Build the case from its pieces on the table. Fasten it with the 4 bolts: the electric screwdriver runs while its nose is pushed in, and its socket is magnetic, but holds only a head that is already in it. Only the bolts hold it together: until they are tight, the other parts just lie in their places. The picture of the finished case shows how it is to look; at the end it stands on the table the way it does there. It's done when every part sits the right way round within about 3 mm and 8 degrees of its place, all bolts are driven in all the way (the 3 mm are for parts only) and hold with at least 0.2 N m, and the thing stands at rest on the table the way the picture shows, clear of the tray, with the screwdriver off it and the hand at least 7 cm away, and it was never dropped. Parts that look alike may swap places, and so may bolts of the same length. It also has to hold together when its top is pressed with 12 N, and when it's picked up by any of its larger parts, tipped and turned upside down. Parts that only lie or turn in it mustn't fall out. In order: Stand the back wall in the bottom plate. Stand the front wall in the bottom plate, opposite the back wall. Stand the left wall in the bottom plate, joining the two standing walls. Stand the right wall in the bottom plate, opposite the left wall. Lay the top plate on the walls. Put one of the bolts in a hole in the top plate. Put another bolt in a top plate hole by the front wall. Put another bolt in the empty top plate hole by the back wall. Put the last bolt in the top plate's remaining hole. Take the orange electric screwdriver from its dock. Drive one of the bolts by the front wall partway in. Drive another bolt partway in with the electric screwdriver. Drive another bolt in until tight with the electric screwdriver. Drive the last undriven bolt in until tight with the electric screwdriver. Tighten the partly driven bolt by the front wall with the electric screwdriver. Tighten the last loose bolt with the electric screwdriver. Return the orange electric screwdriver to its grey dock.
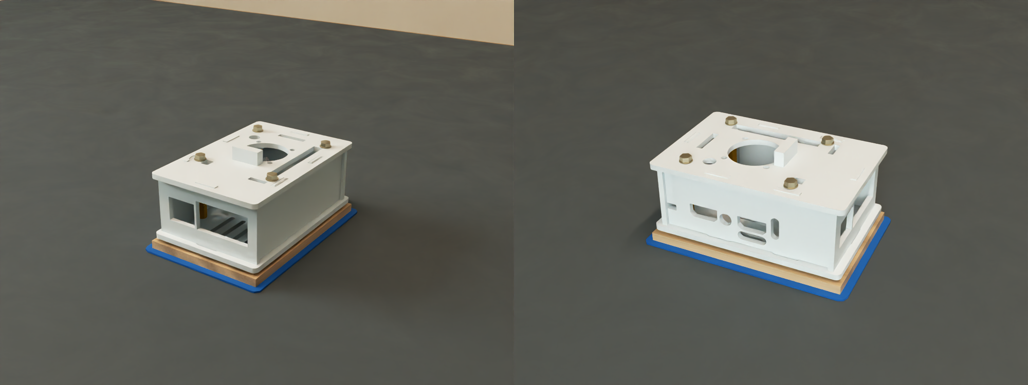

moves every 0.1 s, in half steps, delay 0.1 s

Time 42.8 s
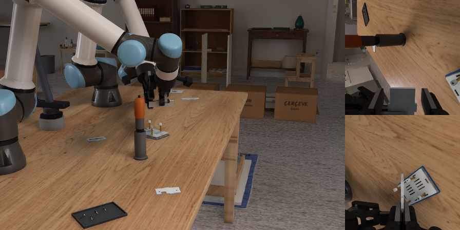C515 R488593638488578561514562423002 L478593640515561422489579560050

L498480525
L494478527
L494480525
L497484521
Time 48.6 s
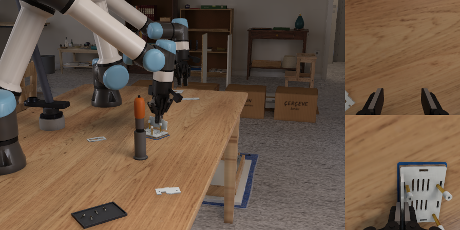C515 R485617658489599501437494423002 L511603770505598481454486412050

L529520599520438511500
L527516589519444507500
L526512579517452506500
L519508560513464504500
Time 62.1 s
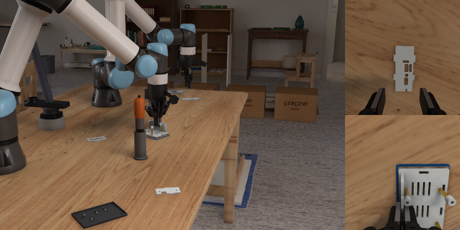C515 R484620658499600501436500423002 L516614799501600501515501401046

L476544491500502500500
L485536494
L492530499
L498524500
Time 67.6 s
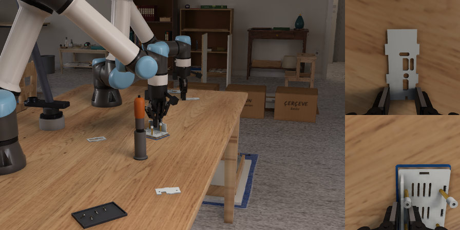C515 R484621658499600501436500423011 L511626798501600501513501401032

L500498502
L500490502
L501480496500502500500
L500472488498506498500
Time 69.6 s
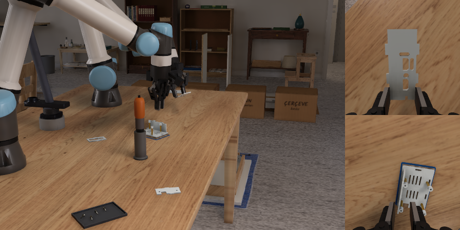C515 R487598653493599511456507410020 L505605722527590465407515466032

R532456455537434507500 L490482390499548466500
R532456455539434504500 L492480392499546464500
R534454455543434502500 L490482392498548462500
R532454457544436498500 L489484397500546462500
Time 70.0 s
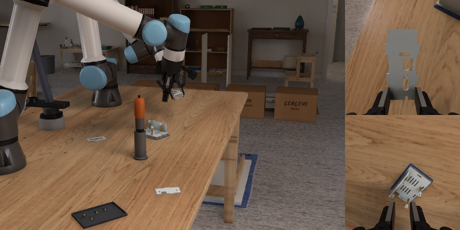C515 R494588644479592532502533406020 L503601699535582455408539500032

R529462461542442496500 L489484397502544461500
R524472468540450494500 L488482395502544459500
R513488482532464495500 L488482393502542457500
R502506498522476497500 L489482397504540457500
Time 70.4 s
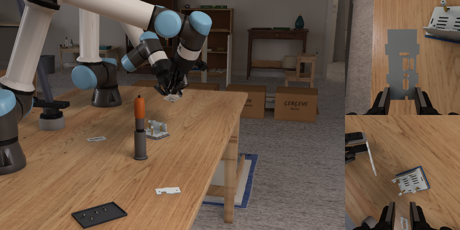C515 R499580637468583546536556425020 L501598679540574446425560527032

R493520509512486498500 L490484404504536459500
R488526516 L494484418505530465500
R490522516 L497486440502522473500
R493516509 L498492462501514482500
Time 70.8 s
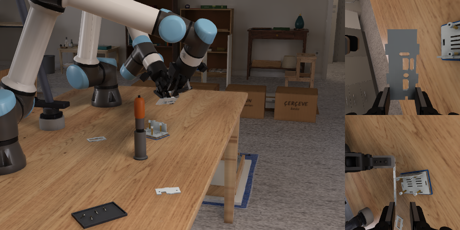C515 R498584639464578551545562436020 L499594657545564438457577548032

R497508505 L501498480501508490500
R498502502
hold
hold
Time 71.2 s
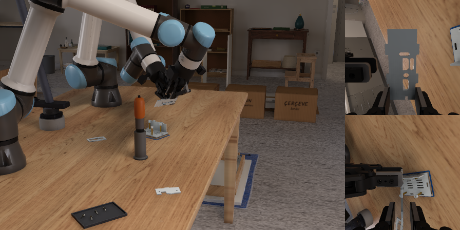C515 R497585639464578551545562436020 L499593653546561436465579550032

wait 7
R498502502
R497506505
R493512507
R492516511
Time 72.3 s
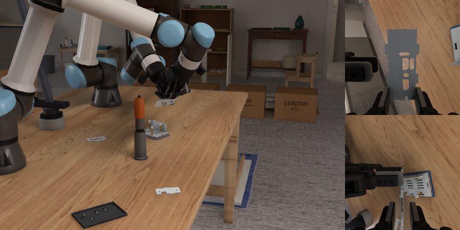C515 R497586640464578551545562436020 L499593653546561436465579550032

R490518514
R490520516
R492516511
R493512507
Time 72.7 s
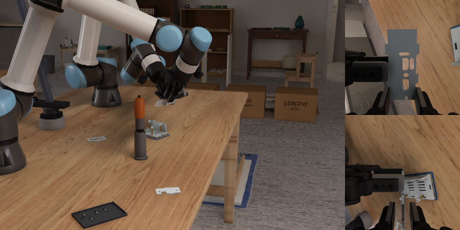C515 R494590643464578551545562436020 L499593653546561436465579550032

hold
hold
R500500500500500500480
hold
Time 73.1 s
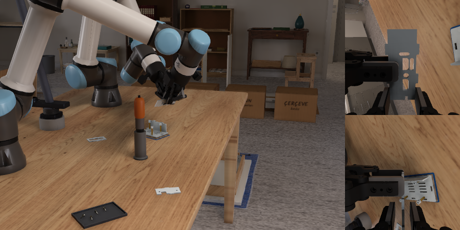C515 R494591644464578551545562436019 L499593653546561436465579550032

hold
hold
L500500500500500498517
hold
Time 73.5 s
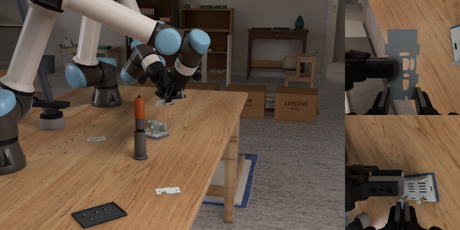C515 R494591644464578551545562436002 L499593653546561436465579550032

hold
hold
hold
L498498502
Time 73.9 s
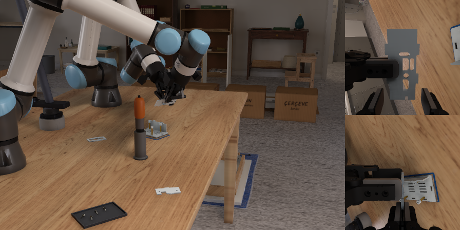C515 R494591644464578551545562436002 L499593653547561436465579550050

L495494507
L490488514
L487482518
L485480520
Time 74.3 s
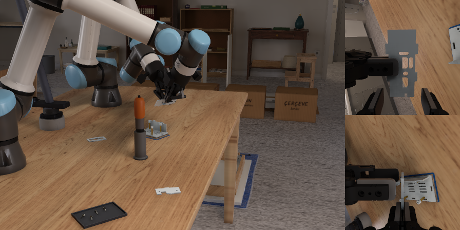C515 R494591644464578551545562436002 L497591655547561436466580550050

L485480520
L488484516500500502500
L492490511
L497494507
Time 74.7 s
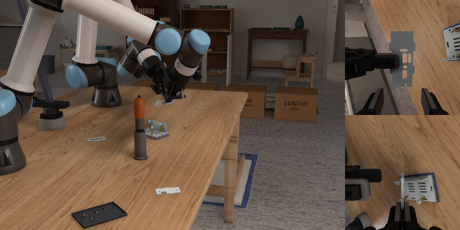C515 R494591644464578551545562436002 L494588659547561436465579550050

hold
hold
hold
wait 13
R496500501501496496500 L497494505
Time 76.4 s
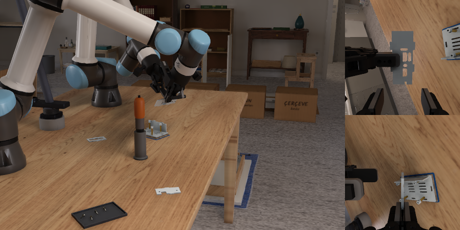C515 R494591644464578551545562436002 L494587659546561436465579550050

R494502499502488490500 L492488513
R488508500501474480500 L492484527501494508500
R482512501502462469500 L492484544503488518500
R476512502502450461500 L496488557506480529500
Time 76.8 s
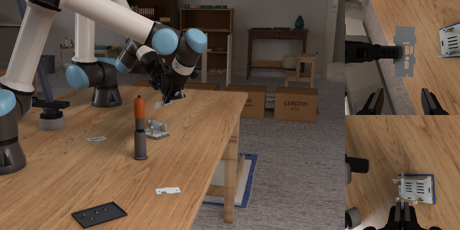C515 R492593644466581547560557445002 L493584664546563437460578549050

R472514500504442457500 L500494571510470541500
R470514500502436457500 L507504576514460551500
R471514498498434458500 L512510579516452554500
R471514498496434460500 L514514581520446554500
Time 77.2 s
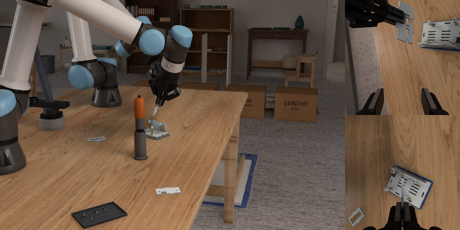C515 R485596643476591534595530488002 L494585681534582455422552536050

R469512498496432462500 L516514579524444551500
R469512498493430465500 L518510580527442547500
R471516498491430467500 L518508582530440542500
R472518500490430471500 L517508576530444538500
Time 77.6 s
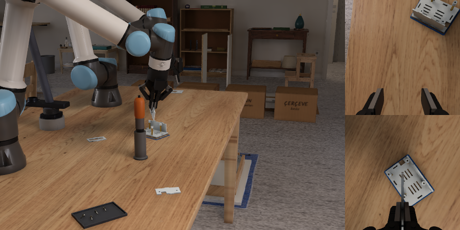C515 R478599643487597521592504538002 L497587699516597481401517502050

R474518502488434475500 L514508565527452530500
R478520503489444479500 L511506549523464521500
R482526503492458485500 L507506531518476512500
R490534501495474491500 L504504516509486507500
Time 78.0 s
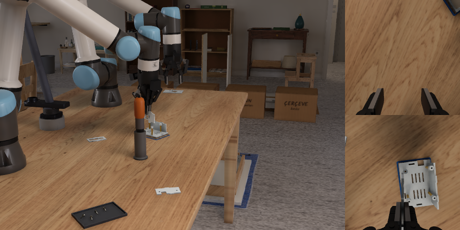C515 R474604643496599510568495573002 L499589710502600498403502475050

R494538503497488496500
R499538504
R501534504500498500500
R500526502
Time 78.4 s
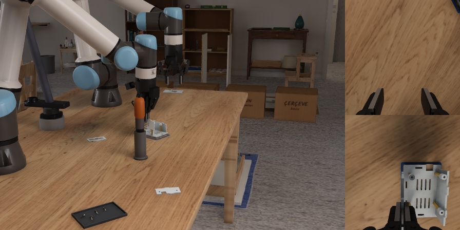C515 R473612644497600508563496577002 L500589711501600500404501473050

R498518502
R500508502
R500504500
hold
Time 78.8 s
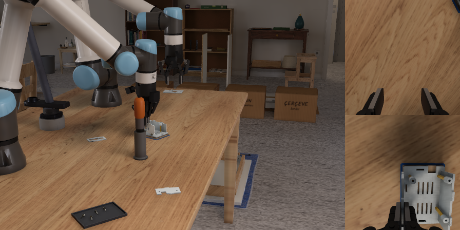C515 R473615644497600508563495577002 L500589711501600500404501473050

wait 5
R500500502502500498500
R501502504
R503504504503502495500
R503506506507502493500
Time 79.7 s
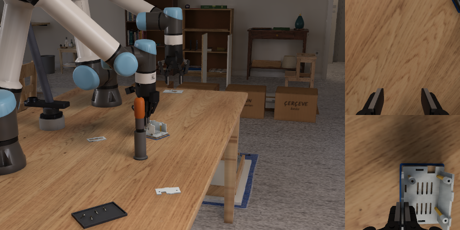C515 R473615645498600510563494577002 L500589711501600500404501473050

R503506506507500493500
R500504502505500495500
R500504500
R502506500
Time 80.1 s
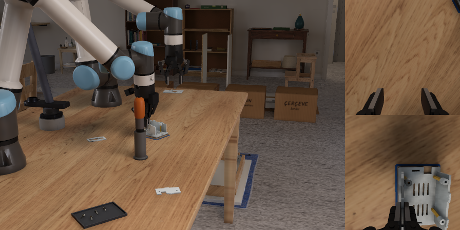C515 R473616646502599514564488576002 L500589711501600500404501473050

hold
R500504498498500500500
R497504496496500503500
R497504496495500505500
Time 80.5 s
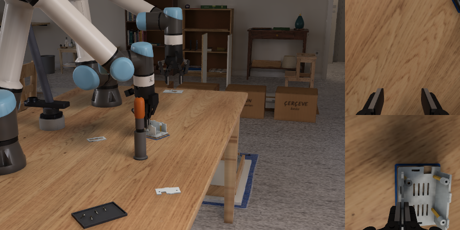C515 R473617646503599513563488576002 L500589711501600500404501473050

R498504498495500505500
R500504500495500505500
R502504500495502505500
R504504499496504503500
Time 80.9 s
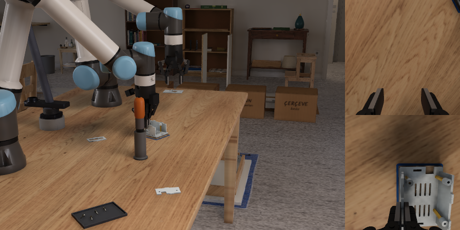C515 R474617645499600510564493577002 L500589711501600500404501473050

R506504499496504501500
R506504499
R504506499496500499500
R502504500493496497500
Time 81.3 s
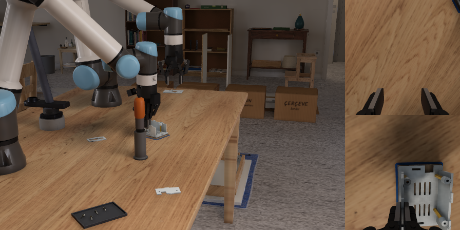C515 R474617646498600508565495576002 L500589711501600500404501473050

R502504500493496497500
R500504500493496497500
R500504500493500497500
R502504502493504497500
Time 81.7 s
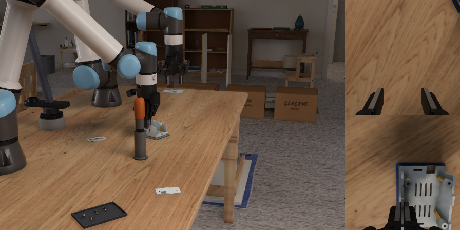C515 R474617646500600503563498578002 L500589711501600500404501473050

R502506502494504499500
R500506502496502499500
hold
R500506498498500498500
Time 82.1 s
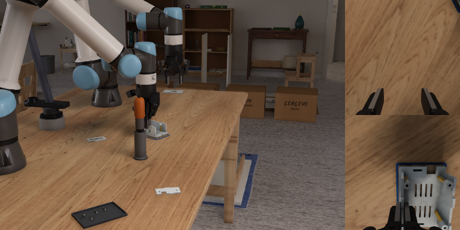C515 R474618646501600500565500576002 L500589711501600500404501473050

hold
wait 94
R500506498500500500514
R500506498500500500505
hold
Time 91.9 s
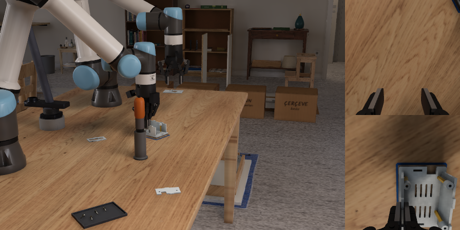C515 R474618646500600500564500577022 L500589711501600500404501473050

hold
R500496502
R502490500
R502482500
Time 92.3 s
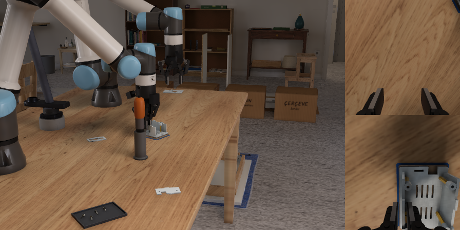C515 R474618646501600500564500577011 L500589711501600500404501473050

R500474500
R498466500
R500454500
R503450495500506500500
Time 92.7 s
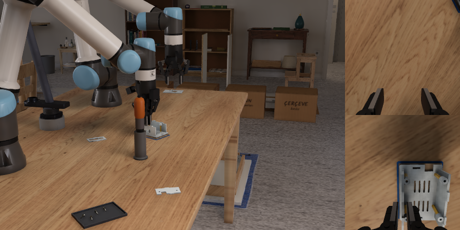C515 R474612646501600500564500577011 L500589711501600500404501473050

R512452484500516500500
R523462466500532502500
R537476448500550502500
R547488434500564500500
